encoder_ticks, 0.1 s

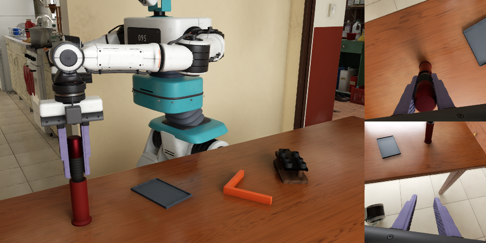R joints 70 39 -69 124 -109 72 18, 425 -5 159, 26 51 -82, 89 -46 0, 40. L joints 89 41 -85 57 -93 94 88, 592 362 133, 0 0 -100, -95 31 0, 32. Torso joints 310. Base. Camera 914 1106 480, -62 -73 -29, -76 65 0
2848,2490,1259,3454,803,2864,2257,40,3065,2510,1080,2701,988,3113,3054,32,310,0,0,2048

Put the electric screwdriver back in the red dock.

2847,2490,1259,3454,803,2864,2257,40,3059,2511,1080,2704,987,3107,3055,22,311,0,0,2048
